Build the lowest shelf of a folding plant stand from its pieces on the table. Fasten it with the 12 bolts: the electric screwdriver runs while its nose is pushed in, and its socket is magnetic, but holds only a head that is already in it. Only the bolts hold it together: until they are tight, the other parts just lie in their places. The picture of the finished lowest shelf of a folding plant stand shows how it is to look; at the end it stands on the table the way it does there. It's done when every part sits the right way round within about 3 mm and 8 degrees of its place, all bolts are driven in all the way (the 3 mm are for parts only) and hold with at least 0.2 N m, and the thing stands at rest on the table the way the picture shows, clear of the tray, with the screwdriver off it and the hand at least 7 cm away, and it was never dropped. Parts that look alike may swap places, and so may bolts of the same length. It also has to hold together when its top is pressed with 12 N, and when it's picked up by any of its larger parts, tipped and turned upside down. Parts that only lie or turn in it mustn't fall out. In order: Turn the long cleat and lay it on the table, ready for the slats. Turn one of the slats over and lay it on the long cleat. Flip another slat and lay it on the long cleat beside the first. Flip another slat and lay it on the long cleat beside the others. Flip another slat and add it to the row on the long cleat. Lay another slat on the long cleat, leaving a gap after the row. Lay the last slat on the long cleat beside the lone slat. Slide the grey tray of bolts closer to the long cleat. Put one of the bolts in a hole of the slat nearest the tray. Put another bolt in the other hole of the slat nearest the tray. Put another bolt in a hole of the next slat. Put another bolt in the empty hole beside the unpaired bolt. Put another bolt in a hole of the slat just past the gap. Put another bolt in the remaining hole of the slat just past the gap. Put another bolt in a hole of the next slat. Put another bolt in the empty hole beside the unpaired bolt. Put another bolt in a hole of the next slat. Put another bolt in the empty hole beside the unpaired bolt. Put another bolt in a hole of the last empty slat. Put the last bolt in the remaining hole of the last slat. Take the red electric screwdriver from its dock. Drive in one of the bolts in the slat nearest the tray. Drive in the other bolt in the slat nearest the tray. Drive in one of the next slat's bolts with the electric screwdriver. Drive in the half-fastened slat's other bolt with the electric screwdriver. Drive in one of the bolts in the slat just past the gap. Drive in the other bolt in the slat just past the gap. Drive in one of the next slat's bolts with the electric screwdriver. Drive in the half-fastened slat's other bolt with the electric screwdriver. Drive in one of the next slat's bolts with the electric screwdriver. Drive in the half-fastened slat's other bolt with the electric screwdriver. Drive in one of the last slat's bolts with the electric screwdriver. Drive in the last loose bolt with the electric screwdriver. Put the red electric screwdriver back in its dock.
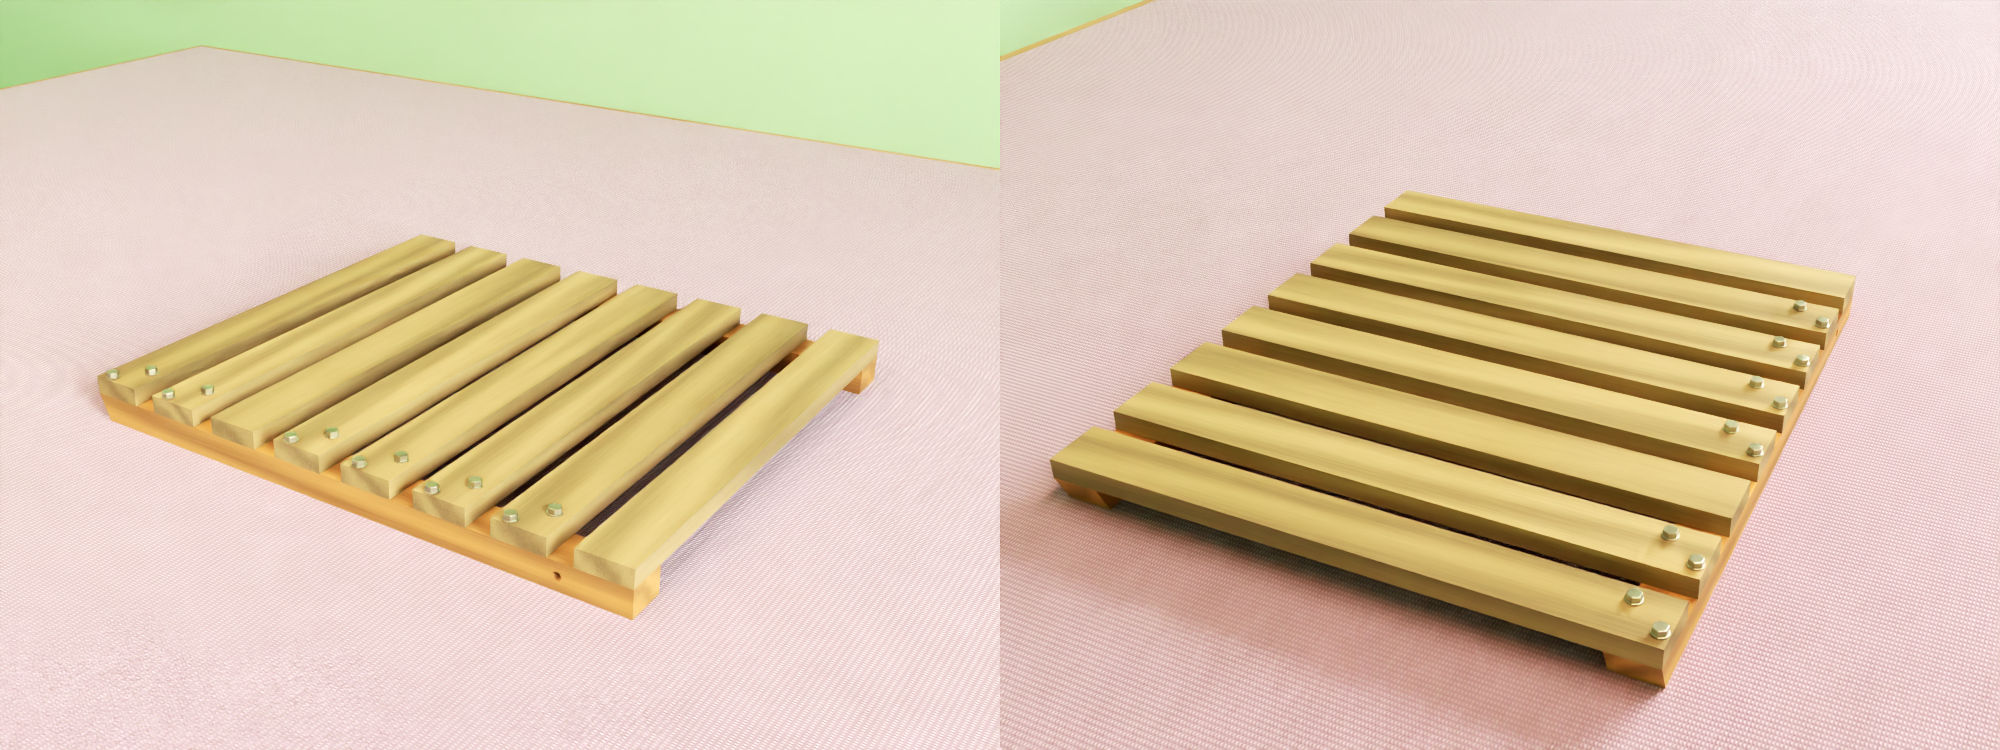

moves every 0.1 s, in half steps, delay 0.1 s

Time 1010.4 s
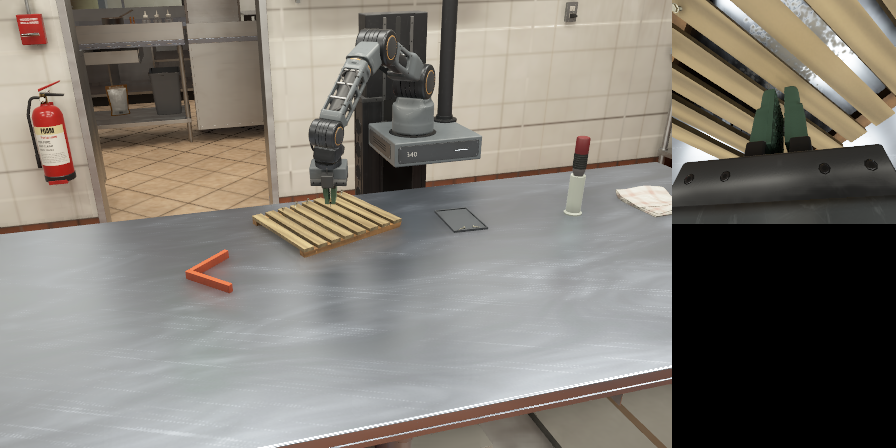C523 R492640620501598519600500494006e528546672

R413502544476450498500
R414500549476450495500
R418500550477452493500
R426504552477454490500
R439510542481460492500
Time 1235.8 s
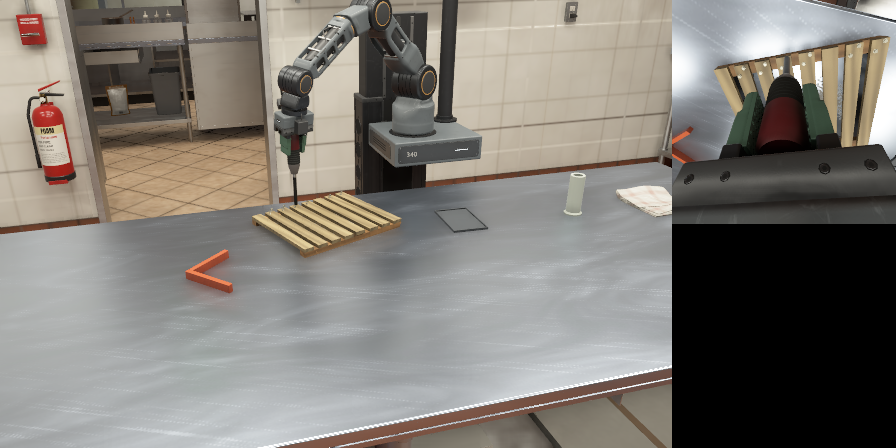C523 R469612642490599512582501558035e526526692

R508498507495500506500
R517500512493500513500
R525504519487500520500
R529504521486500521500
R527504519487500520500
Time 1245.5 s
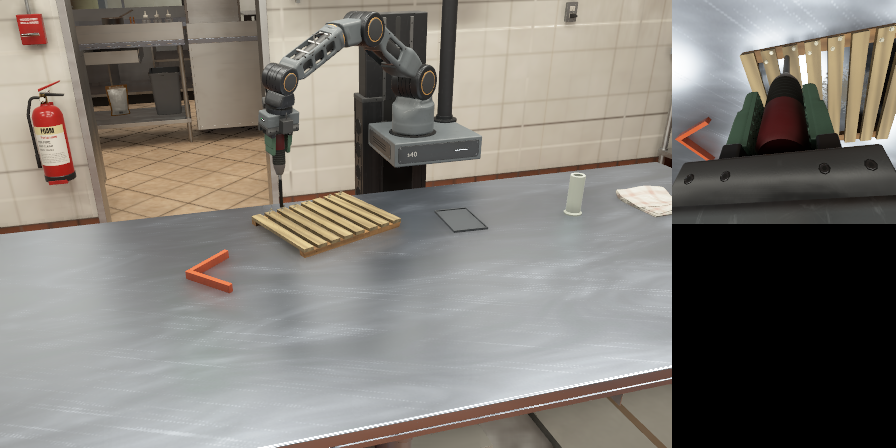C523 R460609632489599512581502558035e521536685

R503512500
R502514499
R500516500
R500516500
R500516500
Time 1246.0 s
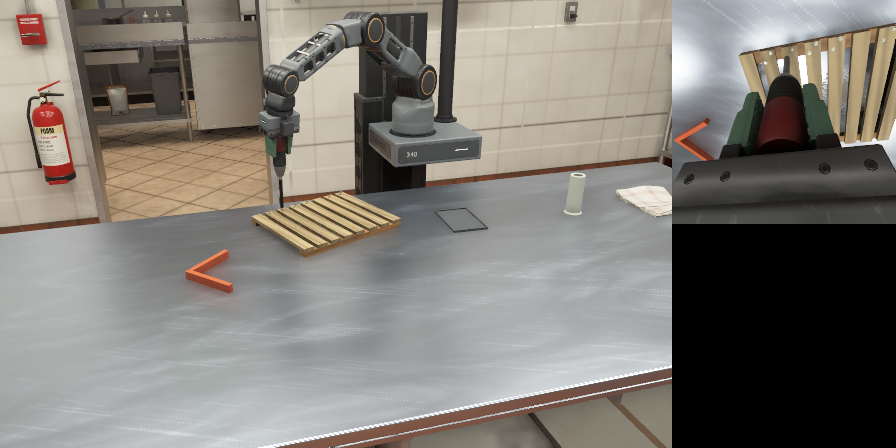C523 R460610632489599512581502558035e520536685

hold
hold
hold
hold
hold
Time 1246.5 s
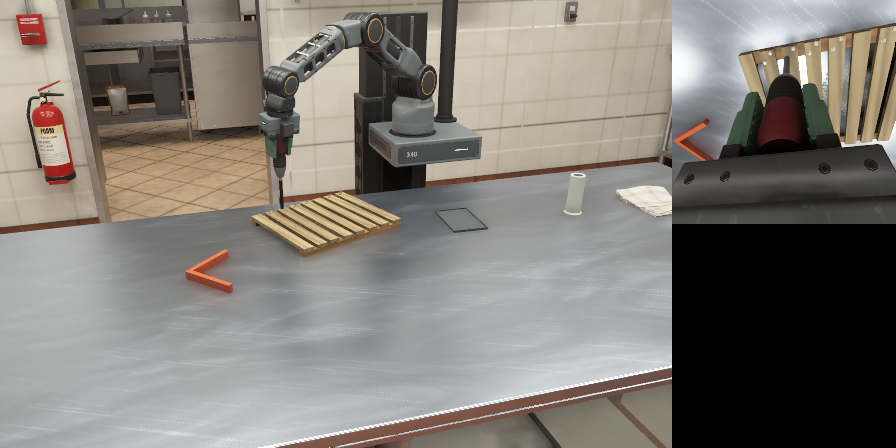C523 R460611632489599512581502558035e520536685

hold
hold
hold
R500510500
hold
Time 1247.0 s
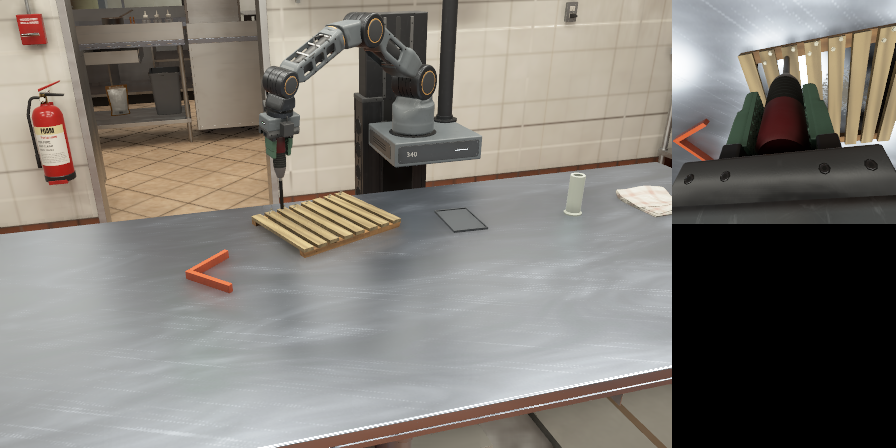C523 R460611632489599512581502558035e520536685

hold
hold
hold
hold
R500510500
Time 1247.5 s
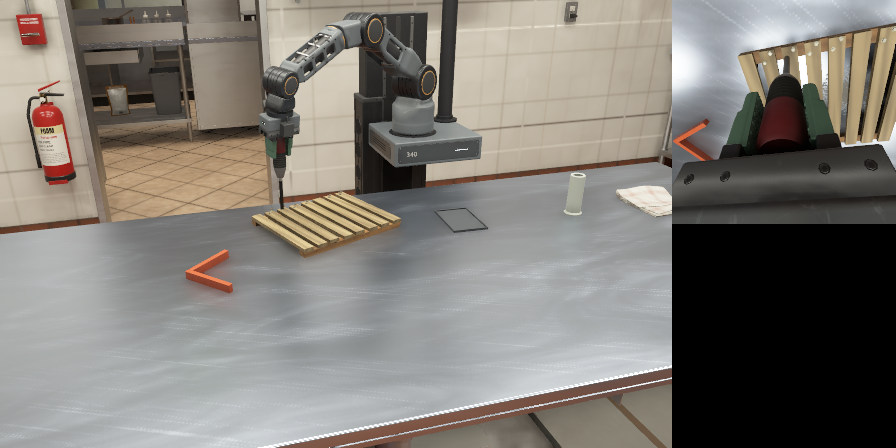C523 R460611632489599512581502558035e520536685

hold
hold
R500510500
hold
R500510500
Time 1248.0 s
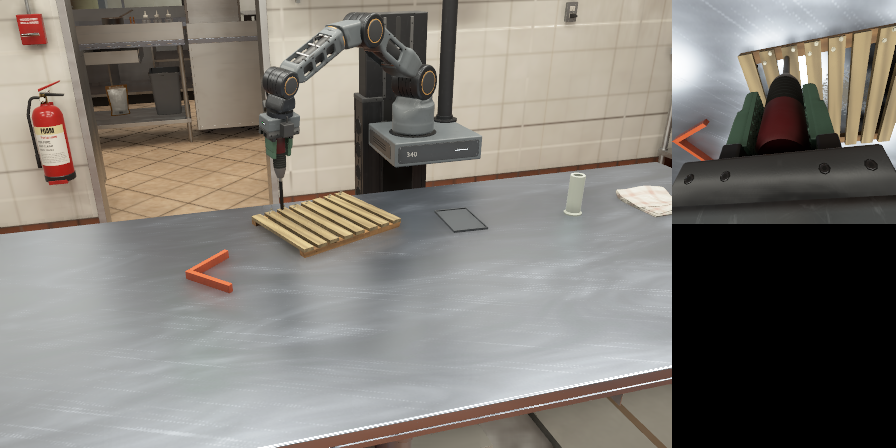C523 R460611632489599512581502558035e520537685

hold
R500510500
hold
R500510500
hold
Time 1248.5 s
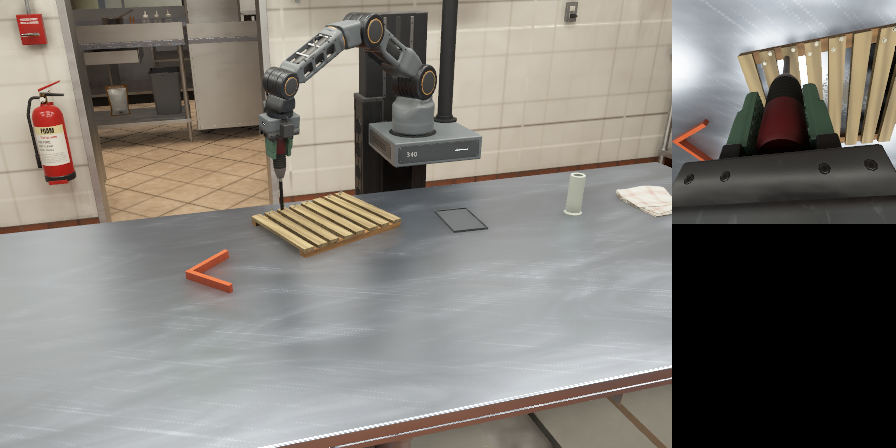C523 R460611632489599512581502558035e520537685

R500510500
hold
R500510500
hold
hold
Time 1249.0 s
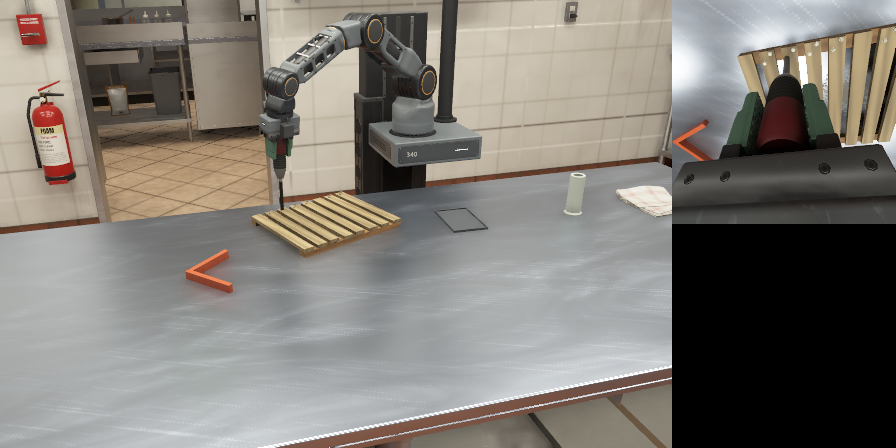C523 R460612632489599512581502558035e520537685

hold
hold
R499510498
hold
hold
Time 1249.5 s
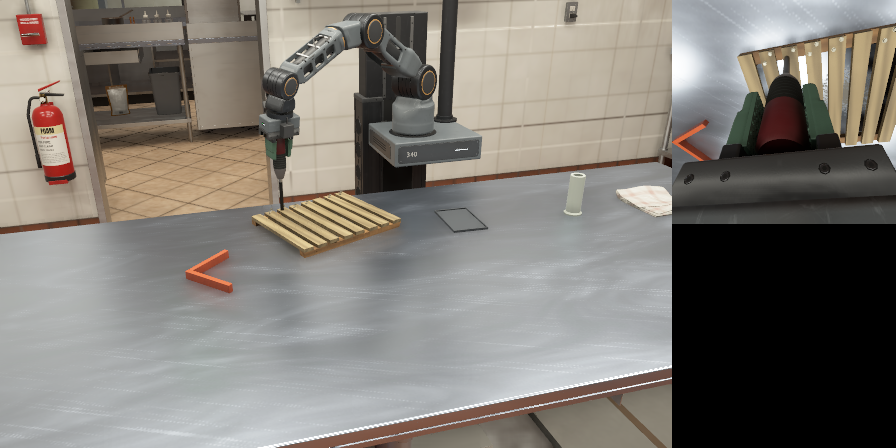C523 R460612632489599513581501558035e520537685

R500510500
hold
R500510500
hold
hold
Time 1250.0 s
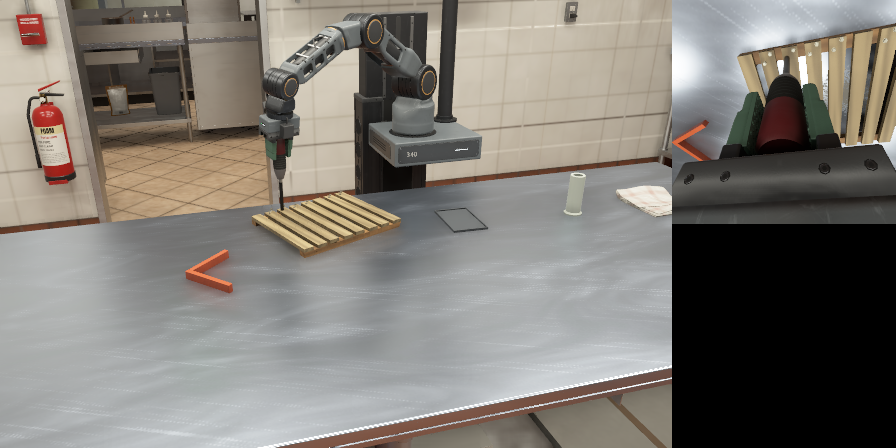C523 R460612632489599513581501558035e520537685

hold
hold
hold
hold
hold
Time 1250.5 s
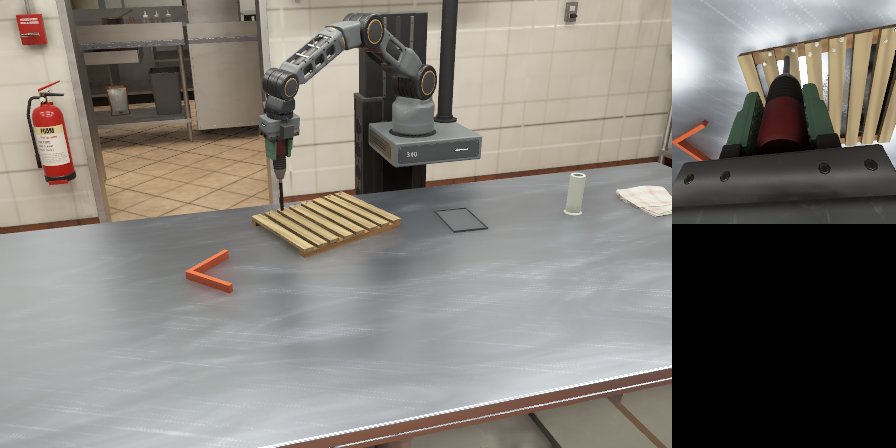C523 R460612632489599512581501558035e520537685

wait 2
R500508500
R502504503497500502500
R507500510495500506500
R517500515491500514500
R525504519487500520500
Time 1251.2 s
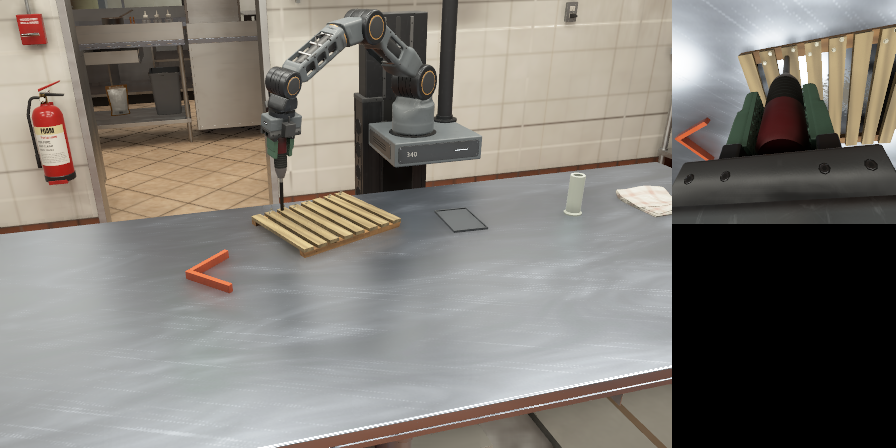C523 R461611633486599509581506558035e521534686

R527504519486500521500
R530506520487500520500
R530508520487500520500
R529508521487500520500
R525508519488500517500
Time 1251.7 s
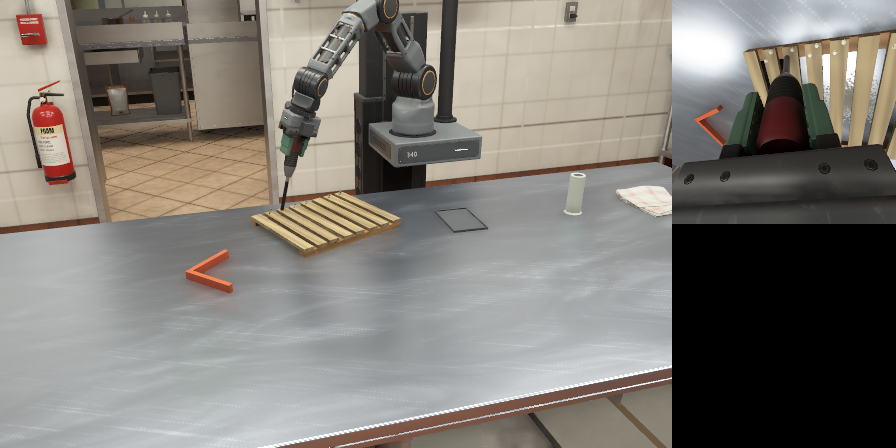C523 R469613638466594496577530556035e531521694

R522504516490500513500
R519500511493500508500
R513498507495500506500
R509496506
R505490504
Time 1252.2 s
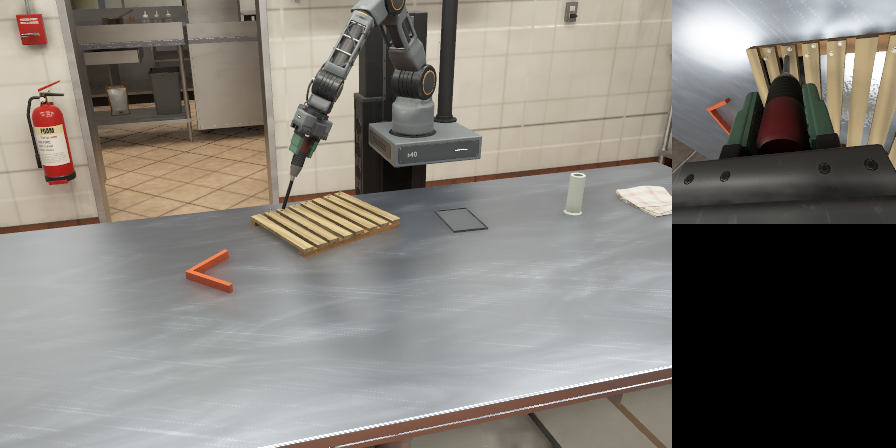C523 R474614642457590489574542553035e537516699

R493480498502500496500
R481474492507500490500
R466472486516502478500
R457472483522500470500
R457480483524500466500
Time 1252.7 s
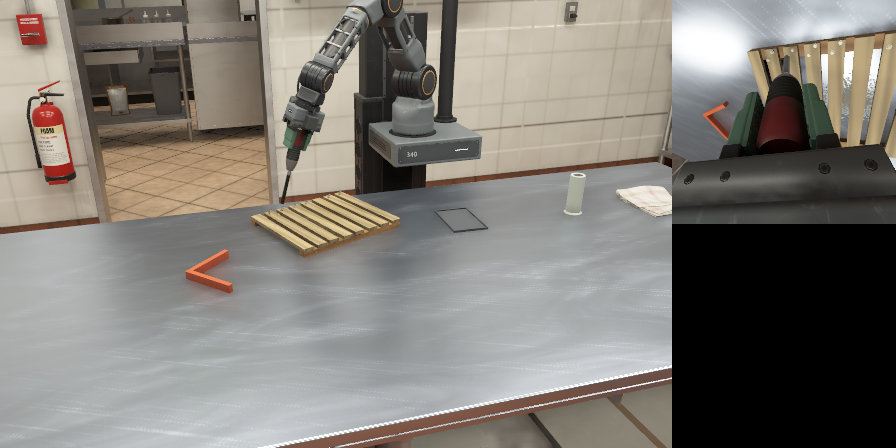C523 R469608640468595497578528555035e535517698

R460488488521500469500
R470494490515500476500
R480498493509500486500
R492498496505500494500
hold
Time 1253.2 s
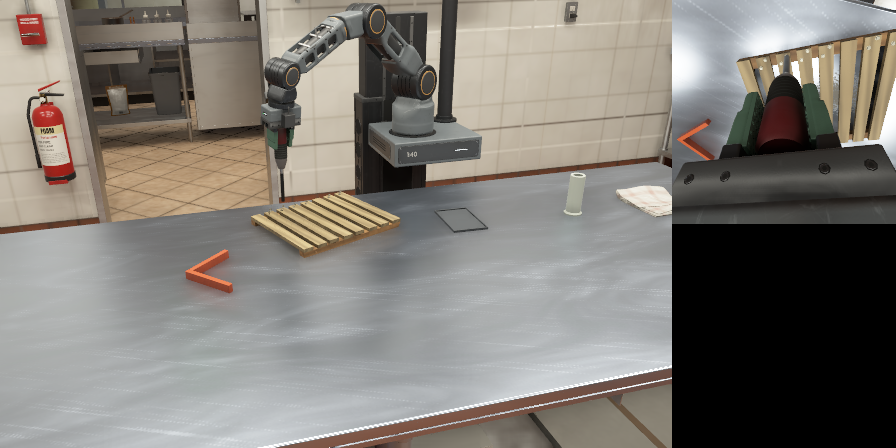C523 R460606637489599512581502558035e522531689

hold
hold
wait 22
R499502498
R498506497
R498510497
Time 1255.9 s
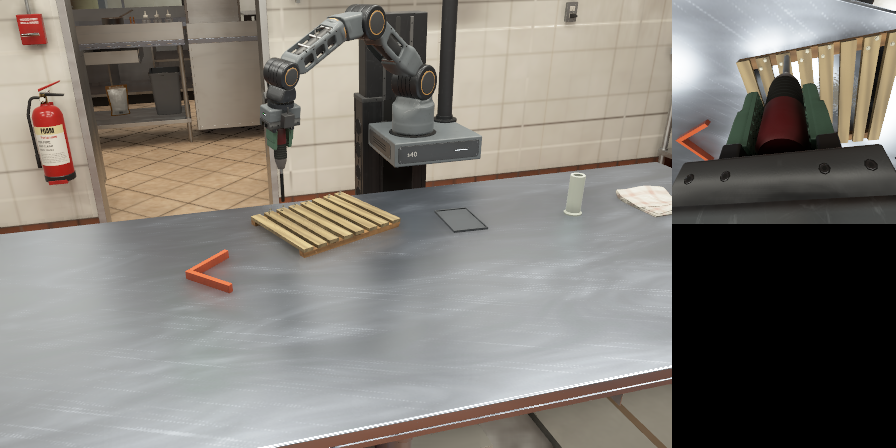C523 R460607637489599512581501558035e522532689

R500510500
R501510502
R502508499
R502510499
R500514500
